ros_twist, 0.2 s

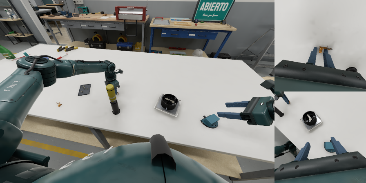R 415 -313 169, 45 48 -75, 74 -67 2, 70. L 570 268 12, 0 0 -100, -67 -74 1, 22. Base. Camera 109 15 522, 69 13 -71, 18 -98 0

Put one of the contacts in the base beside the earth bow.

right_twist: {linear: {x: 0.000, y: 0.000, z: 0.000}, angular: {x: 0.00, y: 0.00, z: 0.00}}
right_gripper: {position: 0.070}
left_twist: {linear: {x: 0.003, y: -0.002, z: -0.004}, angular: {x: 0.00, y: 0.00, z: 0.00}}
left_gripper: {position: 0.022}
cmd_vel: {linear: {x: 0.000, y: 0.000}, angular: {z: 0.00}}
